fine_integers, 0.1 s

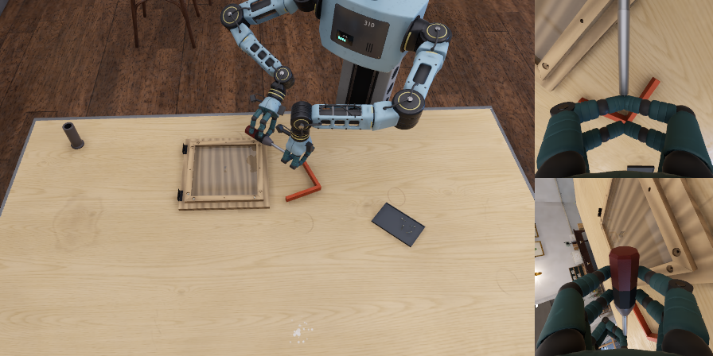R 497 -144 863, 86 9 -50, -50 4 -86, 25, tips 19 -20 131, 19 22 130, -19 22 130, -19 -20 130. L 514 28 849, 0 0 -100, -100 9 0, 0, tips 19 4 108, 19 -4 108, -19 -6 109, -19 6 109. Base. Camera 1314 446 1995, -49 -33 -81, -57 82 1
49733,-14448,86273,-15657,15475,-8025,2532,1903,-2000,13084,1857,2152,13041,-1857,2166,13044,-1857,-1990,13045,51426,2791,84927,21225,-23132,-22,0,1857,382,10822,1857,-418,10820,-1857,-565,10921,-1857,596,10917,0,0,0

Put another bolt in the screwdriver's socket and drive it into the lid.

49735,-13842,86305,-15622,15452,-7961,1033,1879,428,12065,1757,-1675,10822,-1857,-1816,10654,-1957,1780,10856,51285,2549,84964,21197,-23151,-11,0,1857,295,10706,1857,-46,10605,-1857,-152,10600,-1857,186,10597,-7,17,0
